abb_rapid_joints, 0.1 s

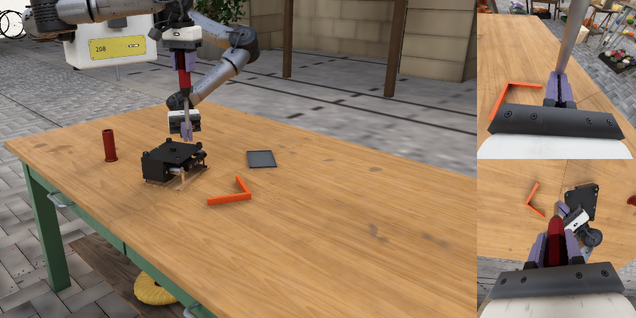R joints 99 10 -89 72 97 -95 -60, 589 0 1147, 0 1 -100, -85 -53 0, 30. L joints 79 21 -119 103 -18 -65 -64, 578 4 947, 91 -35 -22, -36 -93 0, 3. Torso joints 374. Base. Camera 1633 -539 1363, -76 52 -39, 57 82 -2
T_ROB_R: MoveAbsJ [98.6,10.4,-89.0,71.7,97.5,-94.9,-60.0], vmax, fine, tool0;
T_ROB_R: g_MoveTo 30.1;
T_ROB_L: MoveAbsJ [78.9,21.4,-118.5,103.3,-18.4,-65.3,-64.5], vmax, fine, tool0;
T_ROB_L: g_MoveTo 2.8;
Set_torso [373.7];
Set_base [0.0,0.0,0.0];

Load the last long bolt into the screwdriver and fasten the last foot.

T_ROB_R: MoveAbsJ [98.7,10.3,-88.9,71.5,97.6,-95.0,-60.1], vmax, fine, tool0;
T_ROB_R: g_MoveTo 0.4;
T_ROB_L: MoveAbsJ [78.8,21.4,-118.6,103.2,-18.5,-65.3,-64.4], vmax, fine, tool0;
T_ROB_L: g_MoveTo 17.8;
Set_base [0.0,-0.2,0.0];
